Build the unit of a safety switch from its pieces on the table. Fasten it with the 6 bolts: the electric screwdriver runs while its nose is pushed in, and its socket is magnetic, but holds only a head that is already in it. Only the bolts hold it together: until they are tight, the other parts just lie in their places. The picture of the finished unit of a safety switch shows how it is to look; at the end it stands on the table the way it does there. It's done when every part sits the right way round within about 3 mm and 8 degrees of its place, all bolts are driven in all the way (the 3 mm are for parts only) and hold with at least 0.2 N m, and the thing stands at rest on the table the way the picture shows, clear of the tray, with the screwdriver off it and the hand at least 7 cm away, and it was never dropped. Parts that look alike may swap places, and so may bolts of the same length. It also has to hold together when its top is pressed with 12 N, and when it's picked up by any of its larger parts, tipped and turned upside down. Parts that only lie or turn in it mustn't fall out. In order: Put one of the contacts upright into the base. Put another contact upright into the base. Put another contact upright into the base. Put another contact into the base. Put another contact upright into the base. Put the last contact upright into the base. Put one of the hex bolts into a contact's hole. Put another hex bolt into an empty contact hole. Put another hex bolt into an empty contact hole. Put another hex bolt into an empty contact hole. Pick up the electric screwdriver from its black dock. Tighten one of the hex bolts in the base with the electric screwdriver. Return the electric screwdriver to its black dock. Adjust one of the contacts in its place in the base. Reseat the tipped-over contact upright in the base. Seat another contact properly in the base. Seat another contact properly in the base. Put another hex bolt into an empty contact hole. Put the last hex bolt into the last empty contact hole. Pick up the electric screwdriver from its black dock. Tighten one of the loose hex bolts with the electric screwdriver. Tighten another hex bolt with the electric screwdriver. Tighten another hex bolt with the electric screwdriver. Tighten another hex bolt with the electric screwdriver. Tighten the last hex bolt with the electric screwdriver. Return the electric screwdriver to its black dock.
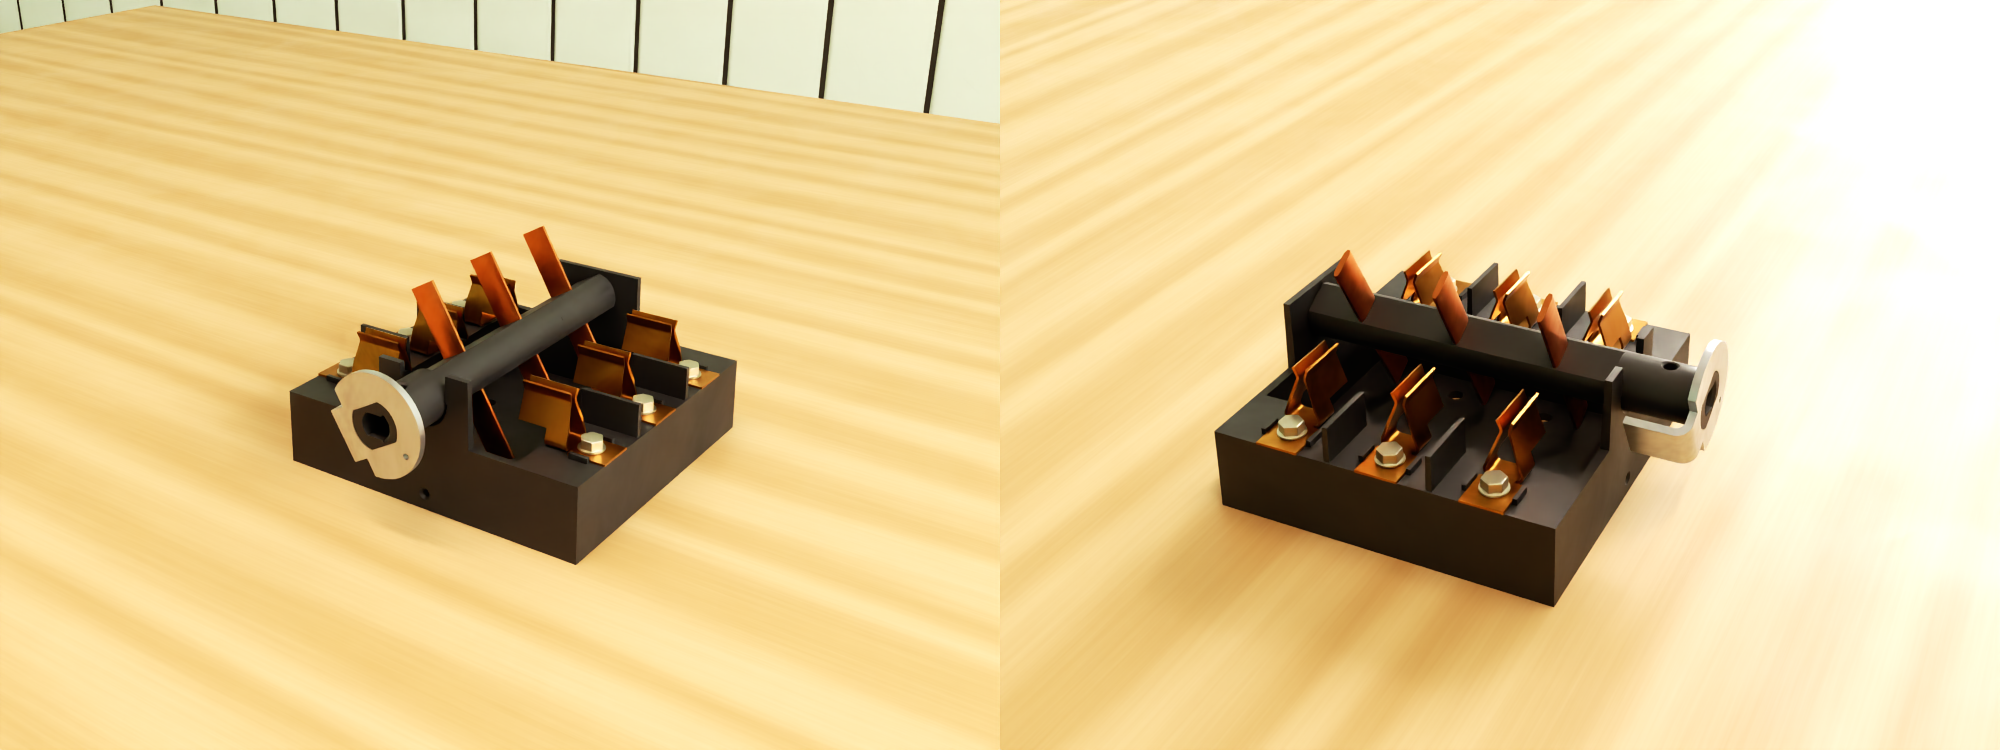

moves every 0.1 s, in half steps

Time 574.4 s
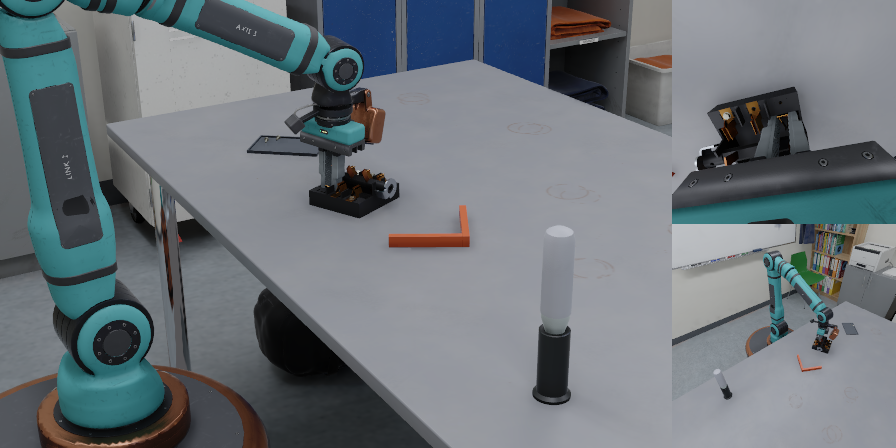C524 R485684715495600503422494562013

R494482501497500495500
R494482499497500495500
R493484496497500495500
R492484494
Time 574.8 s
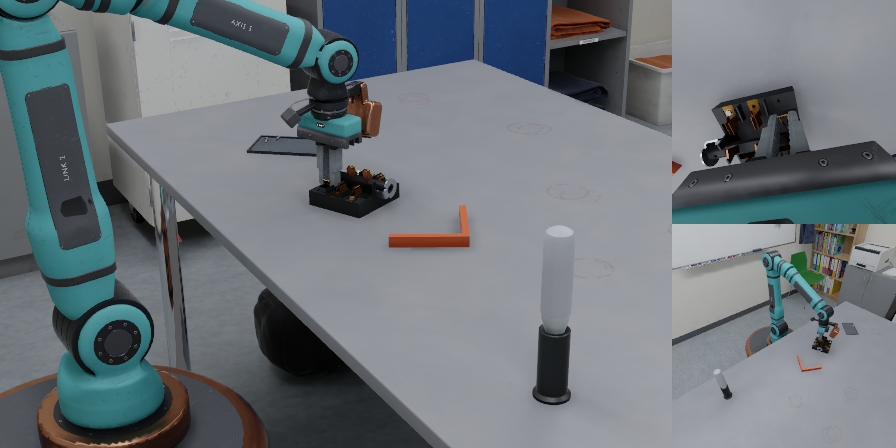C524 R485681715498600502421497562013

R492484492497500497500
R489480488
R487478482
R482476476
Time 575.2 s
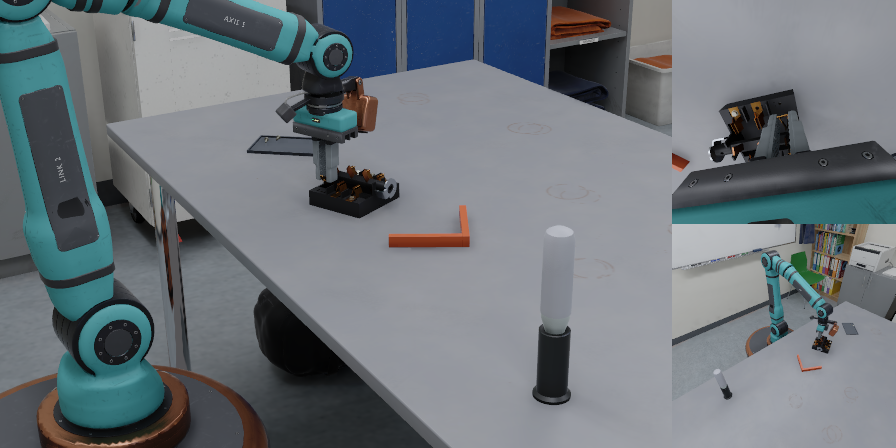C524 R483679714499600500421499562013

R478476468
R473478463
R470482462
R473488467
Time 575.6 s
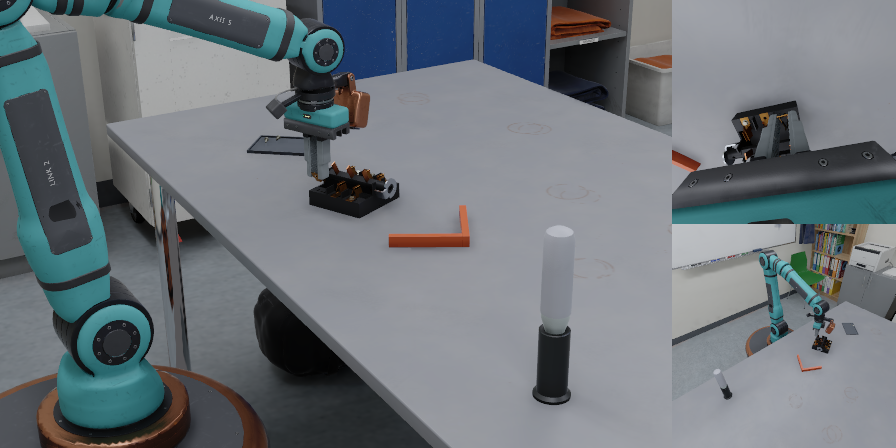C524 R479675708499600501421499562013

R479492474
R486496483
hold
hold
